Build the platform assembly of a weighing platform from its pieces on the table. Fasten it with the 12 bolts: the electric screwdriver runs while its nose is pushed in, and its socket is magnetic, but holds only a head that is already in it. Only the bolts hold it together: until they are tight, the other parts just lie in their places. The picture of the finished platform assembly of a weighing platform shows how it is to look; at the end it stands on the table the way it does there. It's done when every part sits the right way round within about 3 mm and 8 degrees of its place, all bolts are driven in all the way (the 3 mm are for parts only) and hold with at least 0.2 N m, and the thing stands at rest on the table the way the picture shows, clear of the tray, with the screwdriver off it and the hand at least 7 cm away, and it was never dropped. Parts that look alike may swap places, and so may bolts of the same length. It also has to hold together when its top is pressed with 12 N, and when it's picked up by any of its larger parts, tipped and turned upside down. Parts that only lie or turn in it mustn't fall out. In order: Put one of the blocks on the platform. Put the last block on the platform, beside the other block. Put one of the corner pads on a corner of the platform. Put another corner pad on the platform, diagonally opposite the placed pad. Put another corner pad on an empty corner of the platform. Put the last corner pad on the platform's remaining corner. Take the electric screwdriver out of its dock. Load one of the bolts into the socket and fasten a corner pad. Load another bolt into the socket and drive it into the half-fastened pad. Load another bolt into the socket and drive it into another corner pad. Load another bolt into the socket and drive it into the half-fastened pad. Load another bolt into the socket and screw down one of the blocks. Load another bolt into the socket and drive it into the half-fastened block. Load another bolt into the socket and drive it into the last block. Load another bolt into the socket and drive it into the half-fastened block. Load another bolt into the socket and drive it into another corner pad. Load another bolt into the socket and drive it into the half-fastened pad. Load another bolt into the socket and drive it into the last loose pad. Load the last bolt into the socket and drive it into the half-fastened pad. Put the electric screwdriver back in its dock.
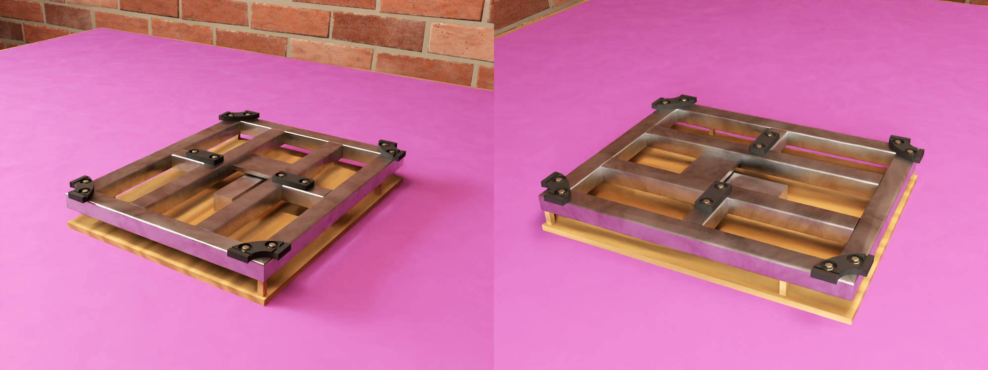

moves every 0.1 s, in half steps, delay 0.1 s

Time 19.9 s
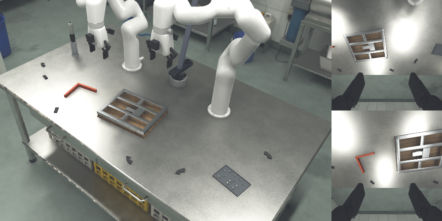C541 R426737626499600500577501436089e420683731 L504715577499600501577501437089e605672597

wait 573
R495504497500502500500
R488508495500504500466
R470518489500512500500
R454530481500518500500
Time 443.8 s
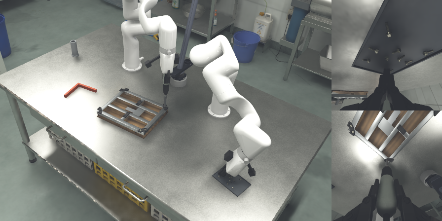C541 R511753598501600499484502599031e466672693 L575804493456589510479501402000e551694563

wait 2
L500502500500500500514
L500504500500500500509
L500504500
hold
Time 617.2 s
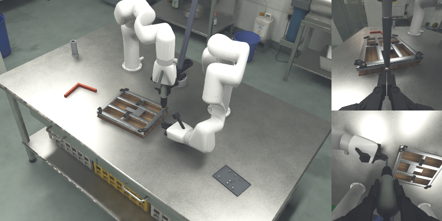C541 R508744560502600500403501526031e470692659 L510794559429521567569500573002e568686563

R500504500500476500500
hold
R500496500500498500500
hold
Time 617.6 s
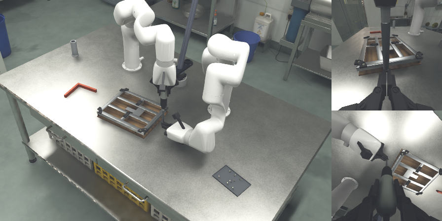C541 R508745560501600500401501510031e469692658 L510794559429521567569500573002e568686563

hold
hold
R500500500500498500500
R500502500500492500500
R500504500500496500500
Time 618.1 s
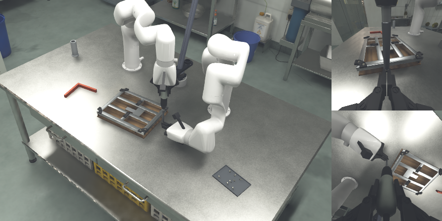C541 R508745560501600500400501509031e469693658 L510794559429521567569500573002e568686563

R500502500500522500500
R500500500500546500500 L500498500
R501500502500558500500
R501500502500560500500
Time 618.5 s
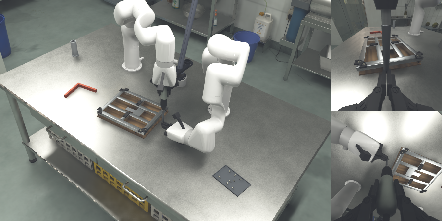C541 R508745560501600500403501524031e470692658 L510794559429521567569500573002e568686563

R498500501500560500500
R496502501500558500500
R498502501501558502500
R498502501501558502500
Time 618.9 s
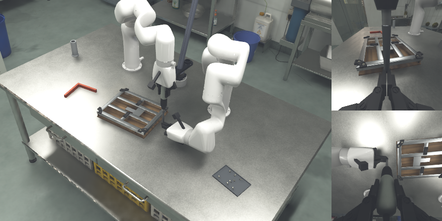C541 R508745560502600499423502564031e470691660 L510794559429521567569500573002e568686563

R500502500500558500500
R501502502500558500500
R502502501501558502500
R502500499500560500500
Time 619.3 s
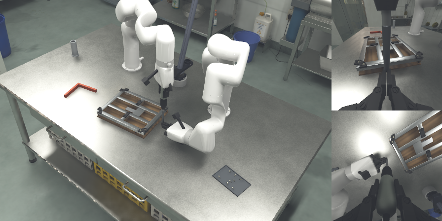C541 R507746560501600499458501591031e472691660 L510794559429521567569500573002e568686563

R500500500500560500500
R500500500500560500500
R500500500500560500500
R500500500500558500500
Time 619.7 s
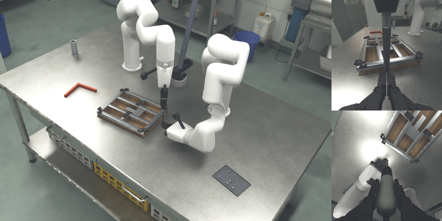C541 R508746560500600498504502600031e473691661 L510794559429521567569500573001e568686563

R498500501500558500500
R501500502500550500500
R501502502
R500502500500500500500
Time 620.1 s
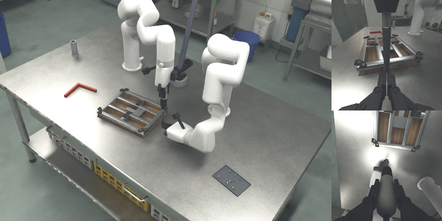C541 R508746561500600498544502590031e474691662 L510794559429521567569500573002e568686563

R500502500500492500500
R500502500500492500500
R500502500500480500500
R500502500500468500500
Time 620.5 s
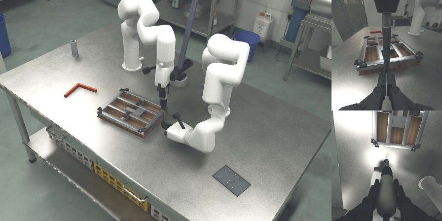C541 R508746561500600498543502590031e474690662 L510794559429521567569500573002e568686563

R500502500500462500500
R500500500500458500500
R500500500500458500500
R500500500500460500500
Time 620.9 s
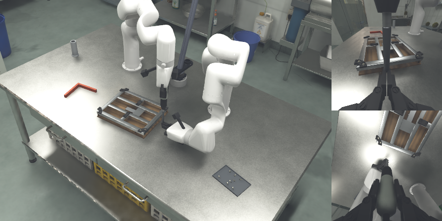C541 R508746561500600498516502599031e474690662 L510794559429521567569500573001e568686563

R500500500500458500500
R499502498500464500500
R499502498500486500500
R502502499500504500500
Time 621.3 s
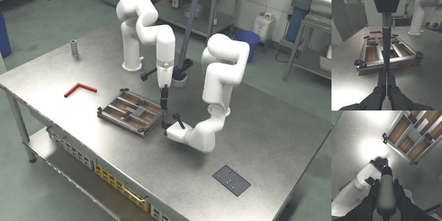C541 R507746560501600498487502599031e473691661 L510794559429521567569500573001e568686563

R500502500500508500500
hold
hold
hold
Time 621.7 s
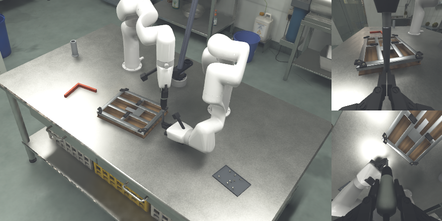C541 R507746560501600498489502599031e473691661 L510794559429521567569500573001e568686563

hold
R500500500500496500500
R500498500500478500500
R500496500500458500500
R500496500500450500500
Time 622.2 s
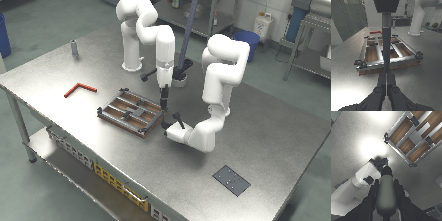C541 R507746560501600499477502597031e473691661 L510794559429521567569500573001e568686563

R500498500500450500500
R499498498500452500500
R499498498500450500500
R502498499500450500500
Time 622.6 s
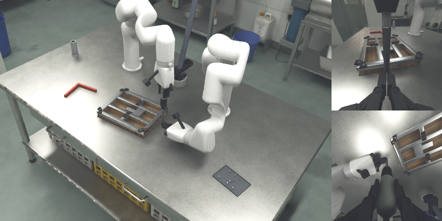C541 R507746560501600499443501582031e472691660 L510794559429521567569500573002e568686563

R502498499500450500500
R502500499500450500500
R500500500500450500500
R500498500500450500500
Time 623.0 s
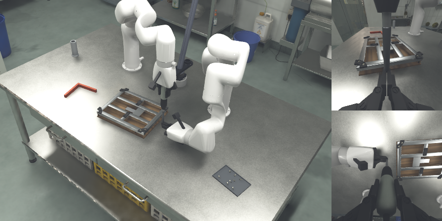C541 R508746560501600500416501554031e471692659 L510794559429521567569500573001e568686563

R499498498500450500500
R499498498500450500500
R500500500500456500500
R498500501500482500500
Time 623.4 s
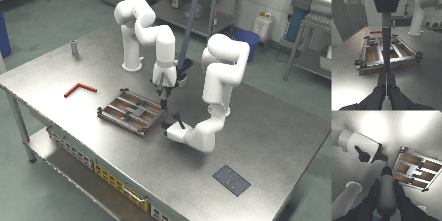C541 R508746560501600501402501519031e470693658 L510794559429521567569500573002e568686563

R498502501500504500500
R498502501500508500500
R500502500498508501500
R500500500498518501500
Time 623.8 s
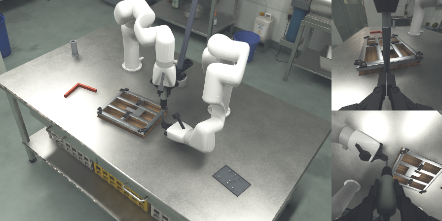C541 R508746560502600500402501518031e470692659 L510794559429521567569500573001e568686563

R500500500500532500500
R500500500500540500500
R500500500500542500500
R502502499501540502500
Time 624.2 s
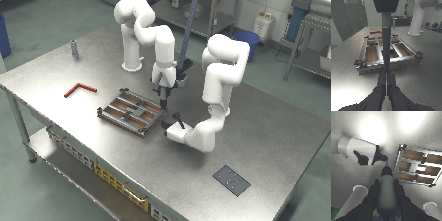C541 R508746560502600500409502541031e470692659 L510794559429521567569500573002e568686563

R502502499500540500500
R500502500498540501500
R498502501500536500500
R500502500500514500500
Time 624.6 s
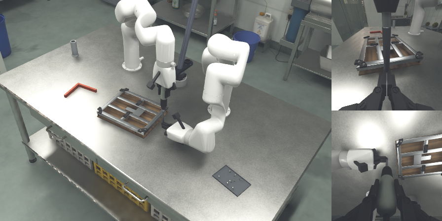C541 R508746560501600499426502567031e471691660 L510794559429521567569500573001e568686563

R500502500500496500500
R502502499500492500500
hold
hold
